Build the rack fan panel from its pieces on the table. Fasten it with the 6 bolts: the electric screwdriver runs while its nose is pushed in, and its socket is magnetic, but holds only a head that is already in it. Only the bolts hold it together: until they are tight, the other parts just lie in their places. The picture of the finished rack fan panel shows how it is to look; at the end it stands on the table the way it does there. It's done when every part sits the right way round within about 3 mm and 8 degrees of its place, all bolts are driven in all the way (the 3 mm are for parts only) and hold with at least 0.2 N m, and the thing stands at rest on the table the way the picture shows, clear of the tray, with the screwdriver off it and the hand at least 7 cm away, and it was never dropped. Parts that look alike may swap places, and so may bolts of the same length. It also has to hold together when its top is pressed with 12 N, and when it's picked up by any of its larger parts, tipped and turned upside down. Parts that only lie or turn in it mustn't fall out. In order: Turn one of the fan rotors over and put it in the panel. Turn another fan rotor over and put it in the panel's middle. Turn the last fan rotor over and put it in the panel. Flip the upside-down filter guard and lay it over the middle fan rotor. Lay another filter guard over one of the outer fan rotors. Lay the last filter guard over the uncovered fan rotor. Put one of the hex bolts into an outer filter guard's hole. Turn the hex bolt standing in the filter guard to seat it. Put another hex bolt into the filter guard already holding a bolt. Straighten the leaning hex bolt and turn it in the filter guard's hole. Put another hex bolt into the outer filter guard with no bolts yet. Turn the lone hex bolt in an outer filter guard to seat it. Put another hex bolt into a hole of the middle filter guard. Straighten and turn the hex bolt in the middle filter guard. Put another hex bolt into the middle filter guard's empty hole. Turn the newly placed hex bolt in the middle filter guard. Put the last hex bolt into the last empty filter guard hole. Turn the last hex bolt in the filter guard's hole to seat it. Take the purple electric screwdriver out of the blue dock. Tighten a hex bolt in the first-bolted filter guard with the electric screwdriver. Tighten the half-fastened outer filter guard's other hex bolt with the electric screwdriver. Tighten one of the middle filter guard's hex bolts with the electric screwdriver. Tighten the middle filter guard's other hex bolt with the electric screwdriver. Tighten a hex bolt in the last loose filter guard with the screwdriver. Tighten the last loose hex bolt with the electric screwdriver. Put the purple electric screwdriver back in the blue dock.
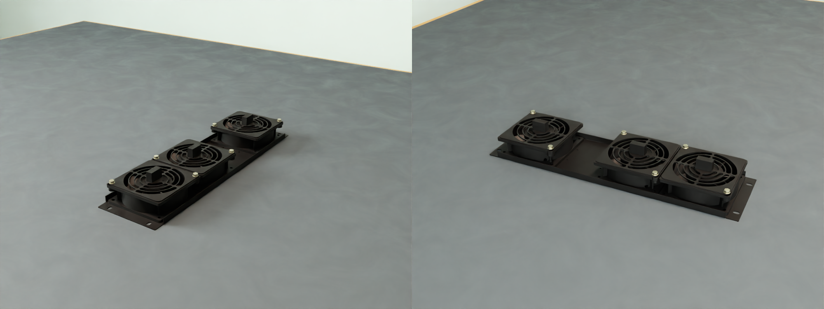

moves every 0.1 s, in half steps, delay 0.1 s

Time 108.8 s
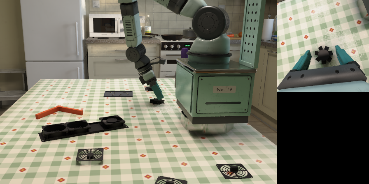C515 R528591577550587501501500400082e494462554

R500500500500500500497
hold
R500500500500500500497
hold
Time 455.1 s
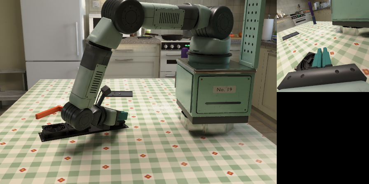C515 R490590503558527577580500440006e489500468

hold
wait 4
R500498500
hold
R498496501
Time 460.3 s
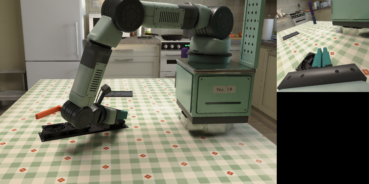C515 R489589503558528577580500440006e489499468

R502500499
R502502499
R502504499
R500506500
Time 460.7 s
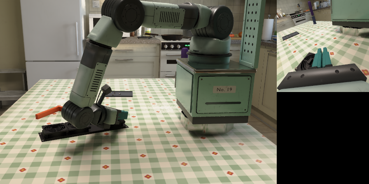C515 R490589503558528577580500440006e490499468

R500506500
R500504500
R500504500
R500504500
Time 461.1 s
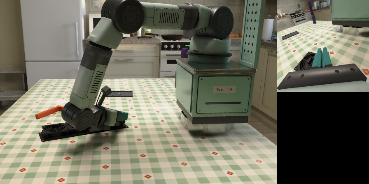C515 R490590502558528577580500440006e489500468

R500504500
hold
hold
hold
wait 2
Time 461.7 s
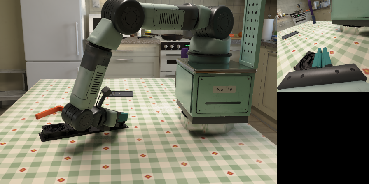C515 R490591502558528577580500440006e489501468

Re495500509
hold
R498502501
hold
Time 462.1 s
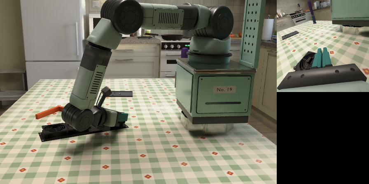C515 R490591502558527577580500440006e489501469

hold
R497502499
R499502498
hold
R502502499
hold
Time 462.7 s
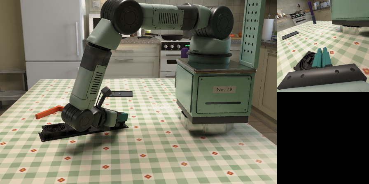C515 R490591502558527577580500440006e489501469

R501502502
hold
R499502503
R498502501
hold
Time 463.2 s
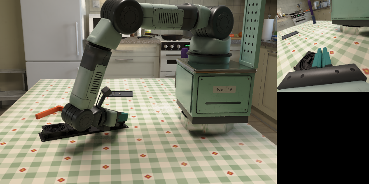C515 R490591502558528577580500440006e489501469

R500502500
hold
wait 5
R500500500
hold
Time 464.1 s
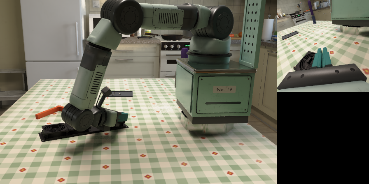C515 R490591502558527577580500440006e489501469

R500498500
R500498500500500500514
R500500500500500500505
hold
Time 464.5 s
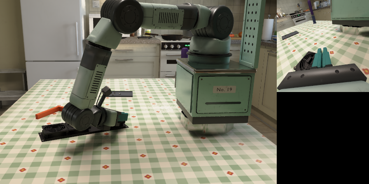C515 R490591502558528577580500440006e489500469

hold
hold
R500496500
R500492500
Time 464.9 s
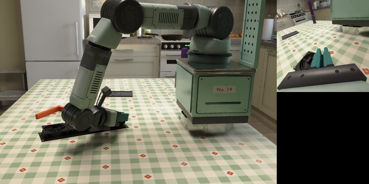C515 R490591502558528577580500440011e489501469

R500488500
R500486500500500500515
R500488500
R498492501
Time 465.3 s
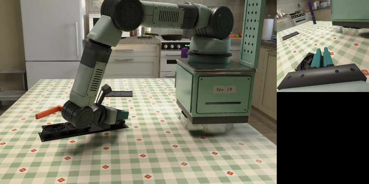C515 R490589502558528577580500440011e489498469

hold
R500498500
hold
hold
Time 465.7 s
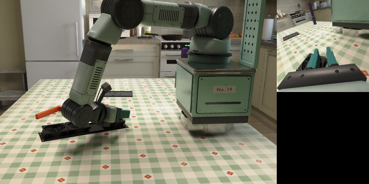C515 R490587503558528577580500440026e489497469

hold
hold
hold
hold
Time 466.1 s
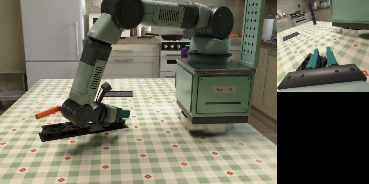C515 R490587502558528577580500440026e489497469

hold
Re496502506
hold
hold
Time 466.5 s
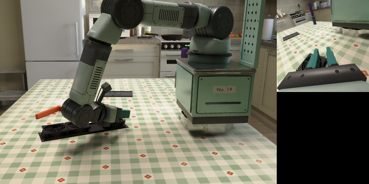C515 R490587502558528577580500440026e489497469

hold
hold
hold
hold
